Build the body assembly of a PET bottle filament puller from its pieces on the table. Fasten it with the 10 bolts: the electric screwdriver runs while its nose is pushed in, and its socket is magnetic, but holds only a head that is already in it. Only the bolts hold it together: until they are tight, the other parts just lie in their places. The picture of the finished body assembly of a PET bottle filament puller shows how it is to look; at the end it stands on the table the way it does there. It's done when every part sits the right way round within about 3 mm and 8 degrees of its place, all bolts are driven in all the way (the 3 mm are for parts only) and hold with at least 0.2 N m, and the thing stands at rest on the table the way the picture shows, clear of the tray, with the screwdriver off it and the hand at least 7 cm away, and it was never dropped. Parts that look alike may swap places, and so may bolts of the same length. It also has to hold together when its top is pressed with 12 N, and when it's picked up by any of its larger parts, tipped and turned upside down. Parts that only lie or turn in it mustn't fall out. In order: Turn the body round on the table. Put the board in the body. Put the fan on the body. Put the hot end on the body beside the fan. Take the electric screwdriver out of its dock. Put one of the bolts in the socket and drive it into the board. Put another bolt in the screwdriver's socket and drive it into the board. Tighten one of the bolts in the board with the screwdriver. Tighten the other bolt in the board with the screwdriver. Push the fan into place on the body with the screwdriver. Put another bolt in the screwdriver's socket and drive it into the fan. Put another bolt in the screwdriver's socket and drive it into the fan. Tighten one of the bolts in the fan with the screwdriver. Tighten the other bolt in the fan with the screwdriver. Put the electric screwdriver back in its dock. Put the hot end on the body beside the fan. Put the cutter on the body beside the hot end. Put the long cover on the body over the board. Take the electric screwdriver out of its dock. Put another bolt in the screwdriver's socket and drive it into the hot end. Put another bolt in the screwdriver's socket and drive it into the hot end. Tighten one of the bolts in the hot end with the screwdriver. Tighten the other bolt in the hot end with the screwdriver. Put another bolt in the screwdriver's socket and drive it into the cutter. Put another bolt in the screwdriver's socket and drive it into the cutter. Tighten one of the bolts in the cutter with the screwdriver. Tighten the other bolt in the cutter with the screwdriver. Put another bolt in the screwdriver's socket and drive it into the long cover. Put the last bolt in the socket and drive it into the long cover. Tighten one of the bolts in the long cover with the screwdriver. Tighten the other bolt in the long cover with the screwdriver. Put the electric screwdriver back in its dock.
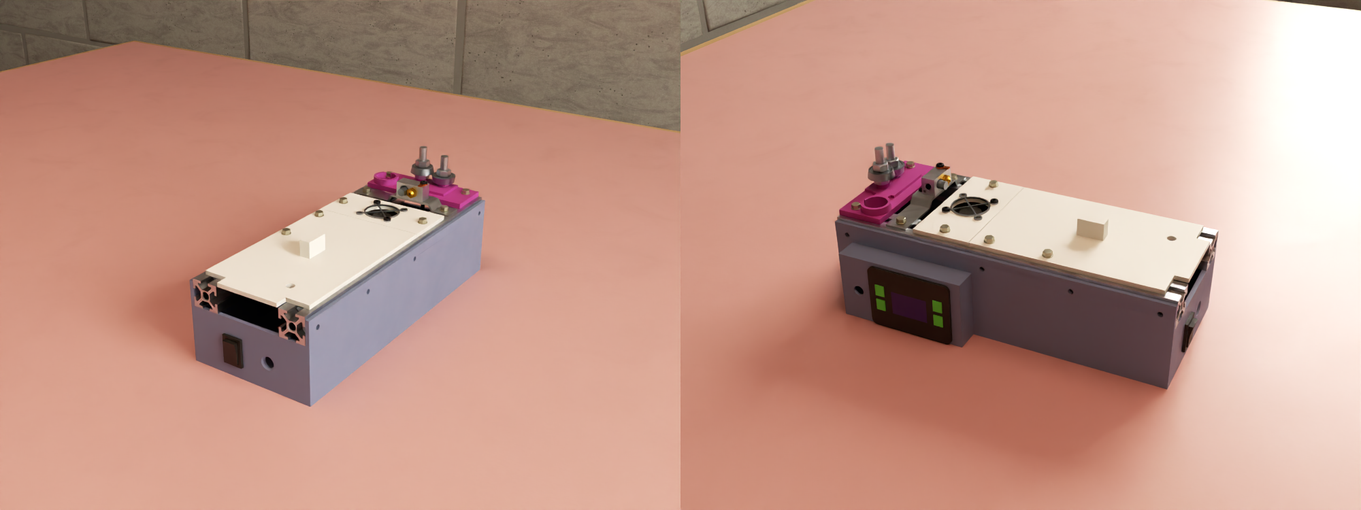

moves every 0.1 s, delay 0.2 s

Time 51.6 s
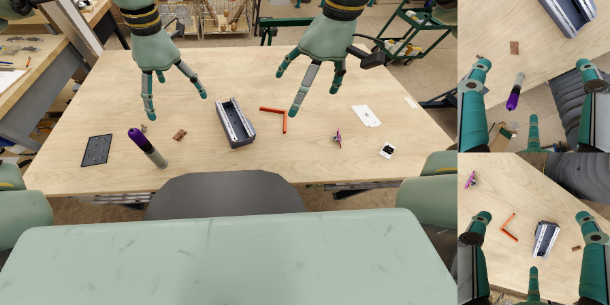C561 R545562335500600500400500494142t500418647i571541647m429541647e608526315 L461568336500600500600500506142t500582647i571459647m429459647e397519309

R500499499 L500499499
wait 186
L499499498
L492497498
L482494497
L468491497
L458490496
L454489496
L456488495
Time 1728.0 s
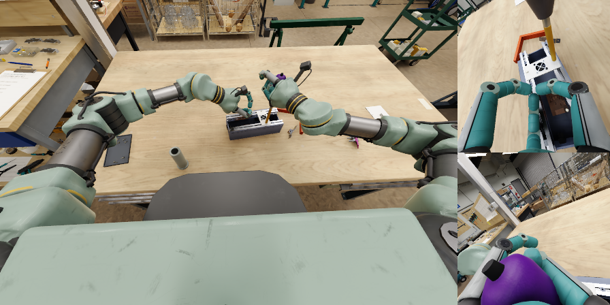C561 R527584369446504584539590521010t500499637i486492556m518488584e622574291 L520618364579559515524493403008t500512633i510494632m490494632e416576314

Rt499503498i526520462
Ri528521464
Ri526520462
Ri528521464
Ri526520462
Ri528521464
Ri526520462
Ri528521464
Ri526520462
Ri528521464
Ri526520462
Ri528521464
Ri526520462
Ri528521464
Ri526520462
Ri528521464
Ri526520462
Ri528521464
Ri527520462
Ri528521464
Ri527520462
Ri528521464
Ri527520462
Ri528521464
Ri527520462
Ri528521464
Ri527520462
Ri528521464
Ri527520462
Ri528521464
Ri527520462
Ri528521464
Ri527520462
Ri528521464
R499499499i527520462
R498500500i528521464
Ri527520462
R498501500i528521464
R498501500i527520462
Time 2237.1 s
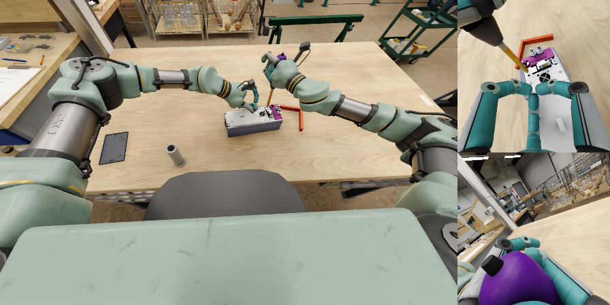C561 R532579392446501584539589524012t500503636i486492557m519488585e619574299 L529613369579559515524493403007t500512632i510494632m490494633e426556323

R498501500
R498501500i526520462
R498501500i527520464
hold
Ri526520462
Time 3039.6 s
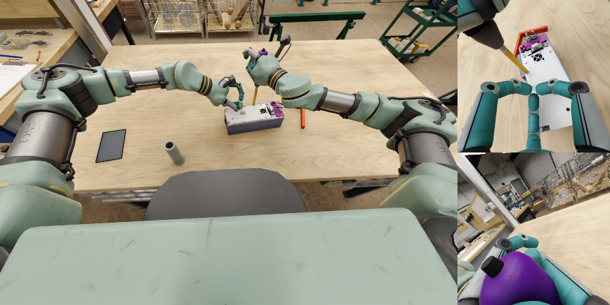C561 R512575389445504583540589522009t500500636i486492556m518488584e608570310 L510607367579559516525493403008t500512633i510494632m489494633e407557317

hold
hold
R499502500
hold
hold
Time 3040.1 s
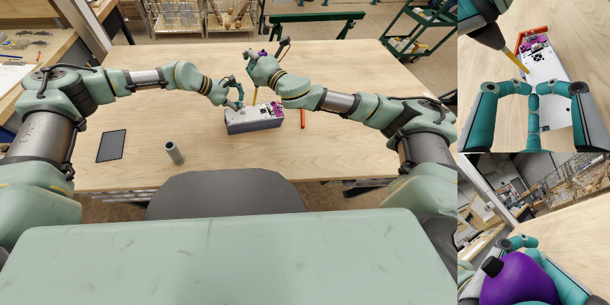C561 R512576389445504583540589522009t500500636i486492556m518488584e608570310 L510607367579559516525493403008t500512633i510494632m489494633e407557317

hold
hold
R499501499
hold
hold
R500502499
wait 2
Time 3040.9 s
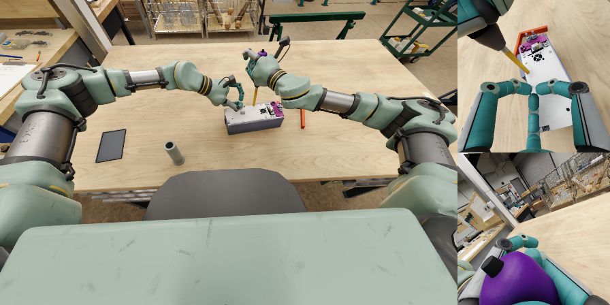C561 R512576389445504583540589522009t500500636i486492556m518488584e608570310 L510607367579559516525493403008t500512633i510494632m489494633e407557317

R499501500
hold
hold
R499501499
hold
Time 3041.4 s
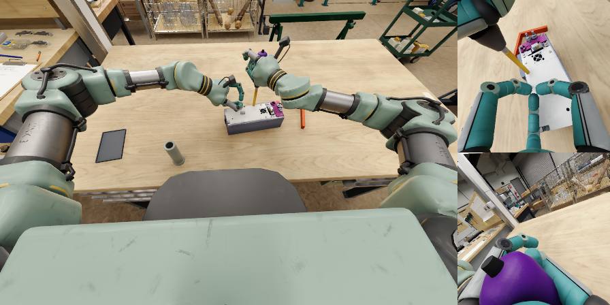C561 R512576389445505583540589522009t500500636i486492556m518488584e608570310 L510607367579559516525493403008t500512633i510494632m489494633e407557317

hold
hold
hold
hold
hold
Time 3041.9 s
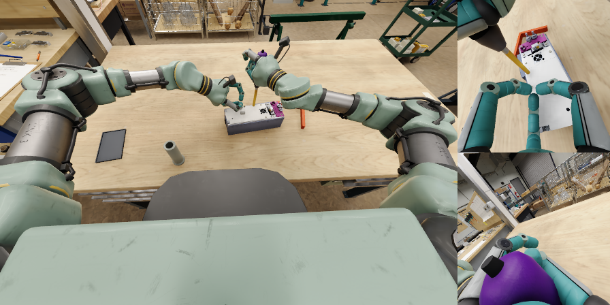C561 R512576389445505583540589522009t500500636i486492556m518488584e608570310 L510607367579559516525493403008t500512633i510494632m489494633e407557317

hold
hold
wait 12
R500501499
hold
hold
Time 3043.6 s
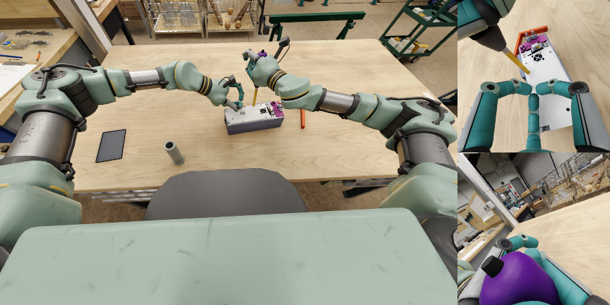C561 R512576389445505583540589522009t500500636i486492556m518488584e608570310 L510607367579559516525493403008t500512633i510494632m489494633e407557317

hold
hold
hold
R499501499
hold
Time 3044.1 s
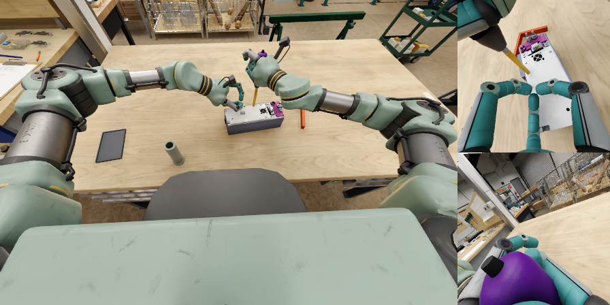C561 R512576389445504583540589522009t500500636i486492556m518488584e608571310 L510607367579559516525493403008t500512633i510494632m489494633e407557317

hold
hold
hold
hold
hold
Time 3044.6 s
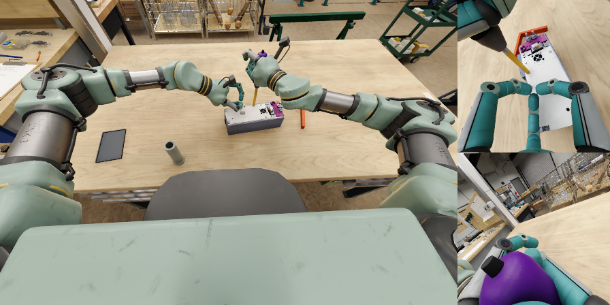C561 R512576389445504583540589522009t500500636i486492556m518488584e608571310 L510607367579559516525493403008t500512633i510494632m489494633e407557317

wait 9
Ri525521464
hold
hold
hold
hold
hold
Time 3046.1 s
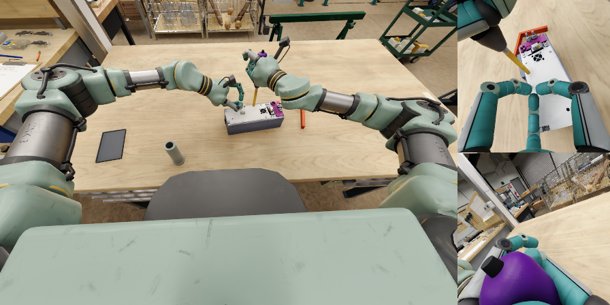C561 R512576389445505583540589522009t500500636i486492556m518488584e608571310 L510607367579559516525493403008t500512633i510494632m489494633e407557317

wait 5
R499500499
R498498499501498501500
R498497498501496501500
R498497498501496501500
R499495497502496501500
R500488497
R500485497
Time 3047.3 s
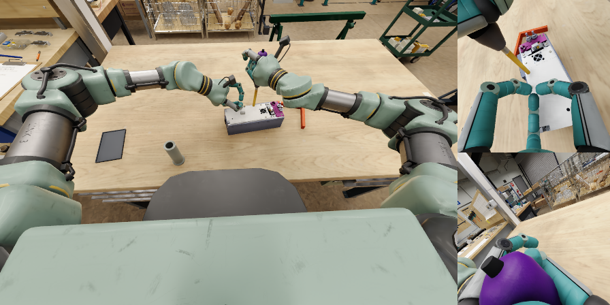C561 R512576389441505581539589523009t500500636i486492556m518488584e609569310 L510608367579559516525493403008t500512633i510494632m489494633e407557317

R500485498
hold
hold
hold
hold
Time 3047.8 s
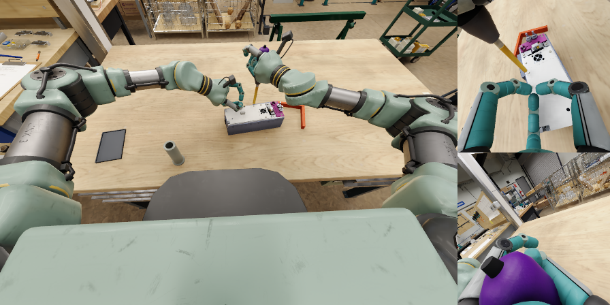C561 R512572388440502580538589525009t500500636i486492556m518488584e610568309 L510607367579559516525493403008t500512633i510494632m489494633e407557317

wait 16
Ri525520463
hold
hold
hold
hold
hold
hold
hold
hold
hold
Rt500501499
hold
hold
hold
hold
hold
hold
hold
hold
hold
Rt500502500
hold
hold
hold
hold
hold
hold
hold
hold
Rt500502498
hold
hold
hold
hold
hold
Rt500501500
hold
hold
hold
hold
hold
hold
hold
hold
hold
R498498498
R490498497499502499500
R479497495499503499500
R474498494499504499500
R476500494500504499500 L498499498
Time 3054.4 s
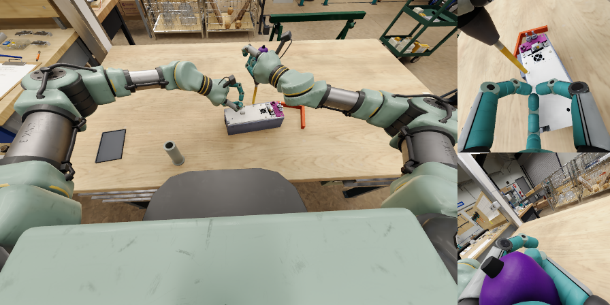C561 R510572388441503581538589525009t500500636i486492556m518488584e609568310 L510607367579559516525493403008t500512633i510494632m489494633e407557317

R485501495 L494499497
L488499496
L483498494
R500498499499500500500 L479498494
L481498494
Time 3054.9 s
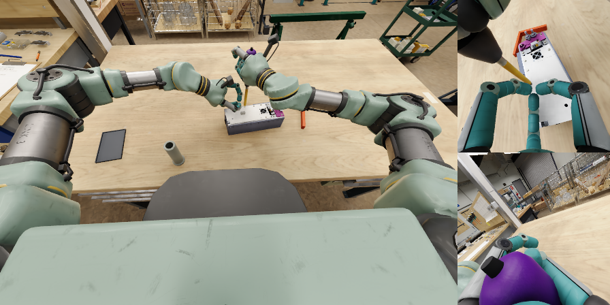C561 R503573386444503583539589524009t500500636i486492556m518488584e602571314 L507608366579559516525493403008t500512633i510494632m489494633e406557316

L484499496
L491499497
hold
hold
hold
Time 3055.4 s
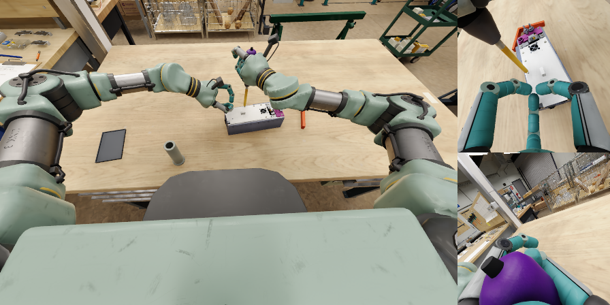C561 R503573386444503583539589523009t500500636i486492556m518488584e602571314 L501608365579559516525493403008t500512633i510494632m489494633e399558312

hold
hold
hold
hold
hold
hold
hold
hold
hold
Rt500502500
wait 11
Rt500502498
hold
hold
hold
hold
hold
hold
hold
Rt500501500
hold
hold
hold
hold
hold
hold
hold
hold
R499498498
R500499498
R500500497
R500501498
R500501498
hold
hold
R499499499
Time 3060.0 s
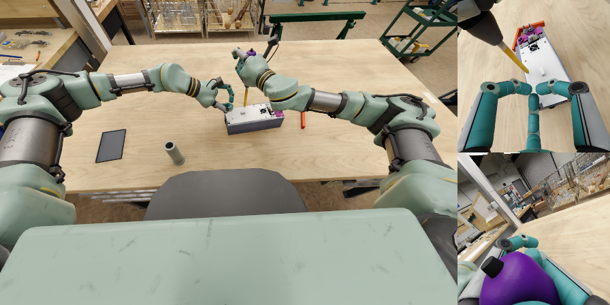C561 R503574386444503583539589523009t500500636i486492556m518488584e602571314 L500608365579559516525493403008t500512633i510494632m489494633e399558312

R499500500
R499501500
R499501500
hold
R499502500
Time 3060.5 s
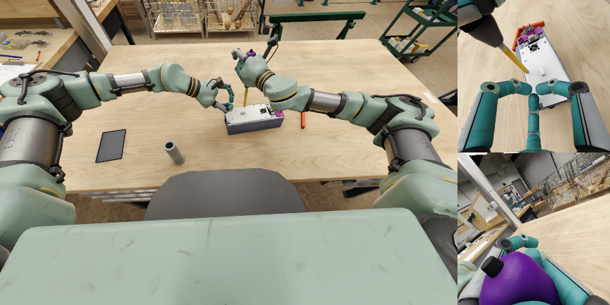C561 R503574386444503583539589523009t500500636i486492556m518488584e602572314 L500608365579559516525493403008t500512633i510494632m489494633e399558312

R499502499
R499502499
R499502499
R499503499
hold
hold
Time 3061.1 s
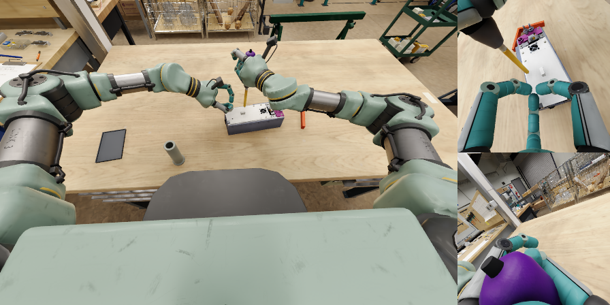C561 R502575387444504583540589522009t500500636i486492556m518488584e601571315 L500608365579559516525493403008t500512633i510494632m489494633e399558313

hold
R499501499
hold
hold
hold
R500502498
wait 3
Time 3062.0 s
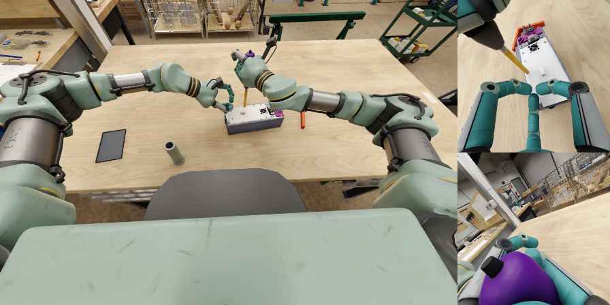C561 R502575387444504583540589522009t500499636i486492556m518488584e601571315 L500608365579559516525493403008t500512633i510494632m489494633e399558313

hold
R499502499
hold
Rt500502499
R500502499
